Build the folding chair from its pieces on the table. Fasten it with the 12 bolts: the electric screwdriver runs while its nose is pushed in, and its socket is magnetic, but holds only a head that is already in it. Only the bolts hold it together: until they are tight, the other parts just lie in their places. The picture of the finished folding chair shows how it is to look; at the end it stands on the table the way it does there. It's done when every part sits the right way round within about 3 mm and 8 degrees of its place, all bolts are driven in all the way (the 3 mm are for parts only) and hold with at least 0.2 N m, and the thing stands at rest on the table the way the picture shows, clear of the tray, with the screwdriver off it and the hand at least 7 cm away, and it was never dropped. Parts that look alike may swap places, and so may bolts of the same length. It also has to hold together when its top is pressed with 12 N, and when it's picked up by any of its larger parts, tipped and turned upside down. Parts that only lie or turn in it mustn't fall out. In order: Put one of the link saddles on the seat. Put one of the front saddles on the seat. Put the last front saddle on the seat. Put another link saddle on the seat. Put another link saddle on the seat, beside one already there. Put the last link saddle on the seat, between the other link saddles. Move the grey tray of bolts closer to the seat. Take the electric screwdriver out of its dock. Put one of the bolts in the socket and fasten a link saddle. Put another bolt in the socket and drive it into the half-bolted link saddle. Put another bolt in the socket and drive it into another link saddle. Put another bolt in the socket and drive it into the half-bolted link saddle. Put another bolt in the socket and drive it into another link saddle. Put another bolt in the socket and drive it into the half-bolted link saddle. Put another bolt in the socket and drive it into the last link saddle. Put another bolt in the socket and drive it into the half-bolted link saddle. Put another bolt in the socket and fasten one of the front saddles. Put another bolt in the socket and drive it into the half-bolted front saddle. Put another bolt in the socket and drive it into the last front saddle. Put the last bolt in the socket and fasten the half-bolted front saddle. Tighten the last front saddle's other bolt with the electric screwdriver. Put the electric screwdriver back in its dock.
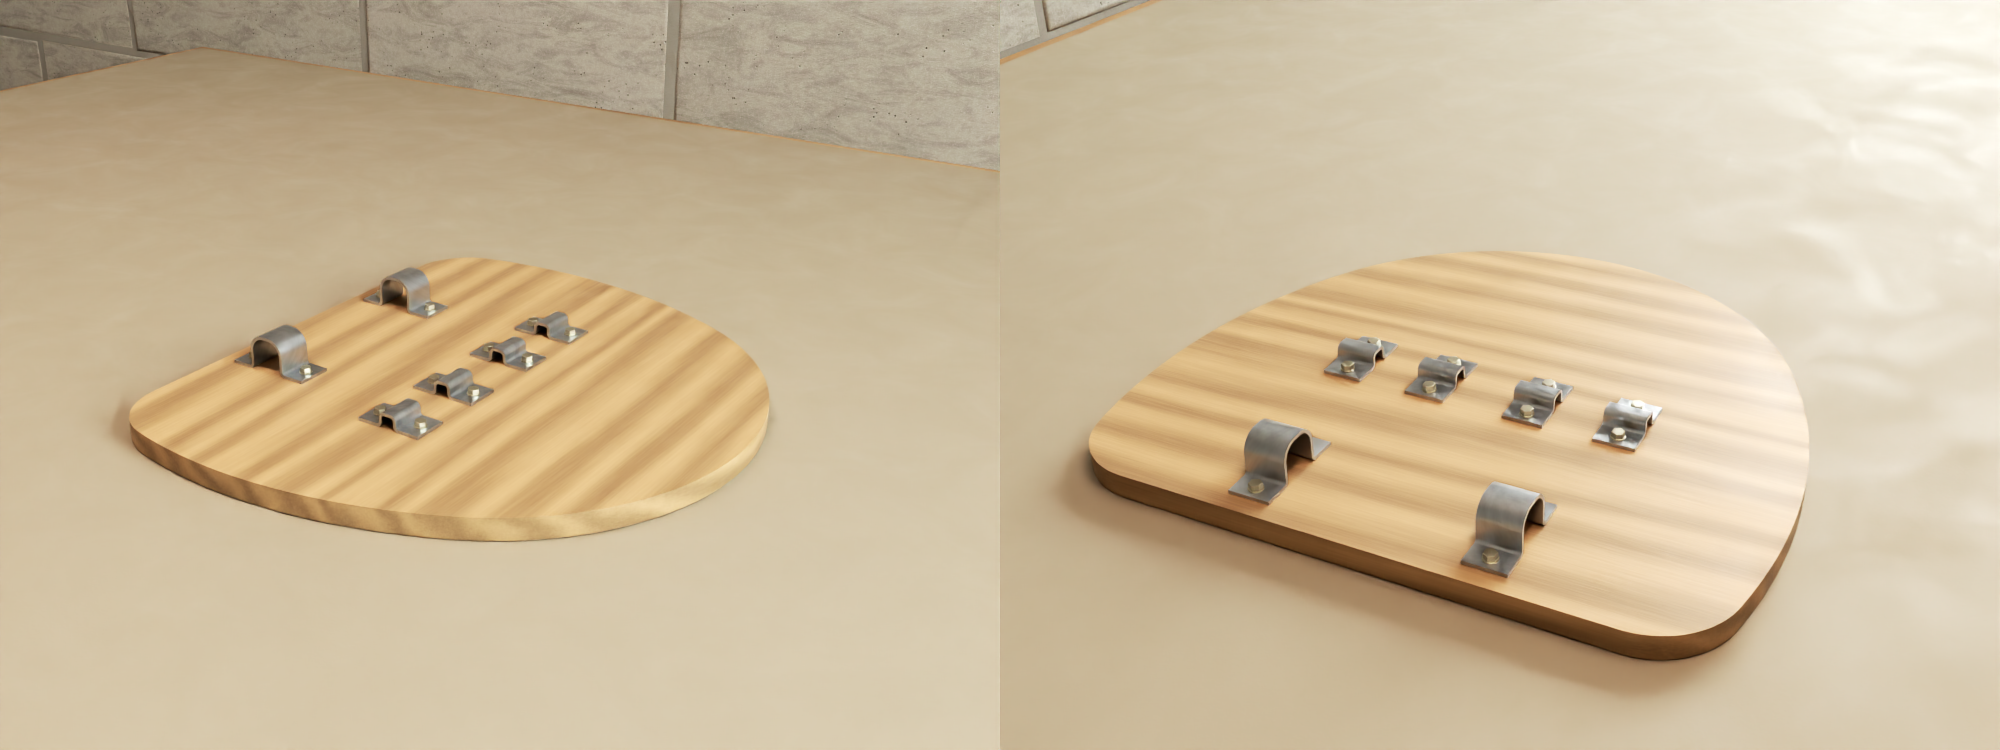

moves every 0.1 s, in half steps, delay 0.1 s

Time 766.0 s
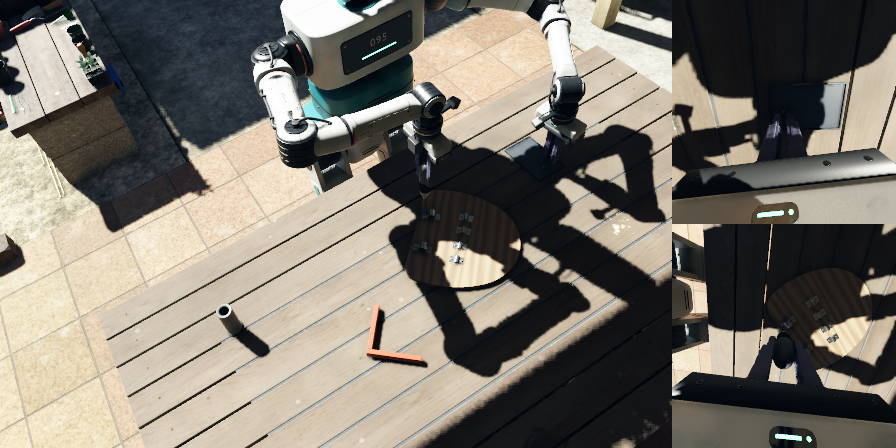C555 R527780476500600500551500414032e459706446 L619818514503600502440500580010e617737587

R502502500 L498516498
R502502502 L498516500500502500500
R503502504 L498512500
R503502504
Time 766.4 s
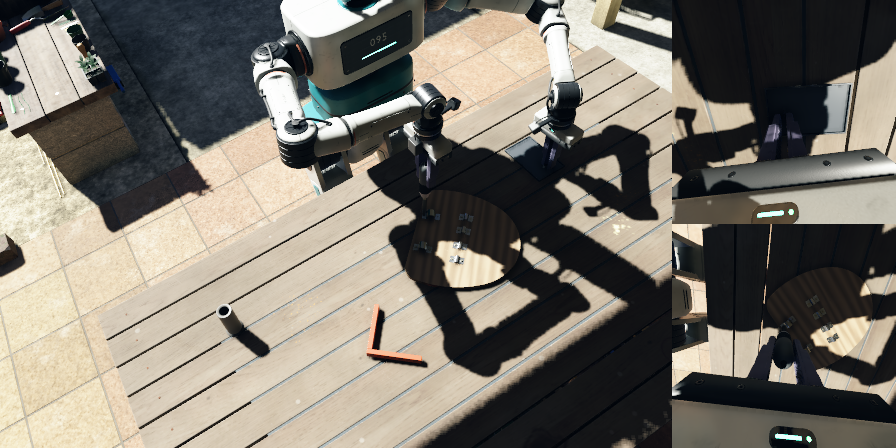C555 R528781475500600500551500414032e459707446 L619822514503600502442500582010e616738586

R501502504 L500502500500500500503
R499502504 L500502500500500500503
L500502500500500500490
R498500500
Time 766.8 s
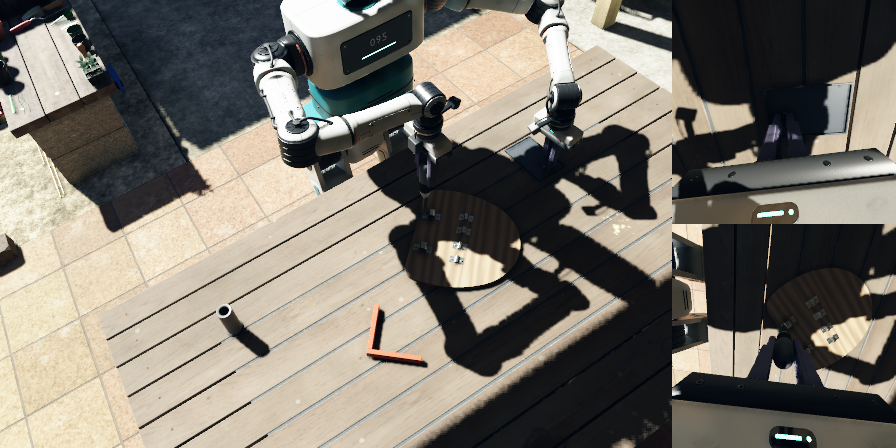C555 R528781476500600499551500414032e459707446 L619822514503600502442500582012e616739586

R498500498
R497500496
R500502498
R502502498
